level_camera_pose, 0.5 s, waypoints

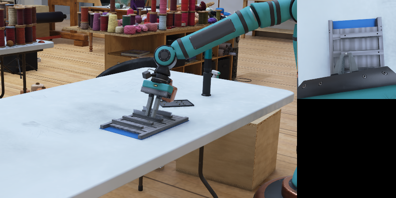R 21 518 1788, -23 92 -31, -88 -6 47, 14. Base. Camera 572, 1 25 97, 100 -2 0
R505629697477592469412494547014 B500500500

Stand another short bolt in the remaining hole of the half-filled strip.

R505628697476592469412493547015
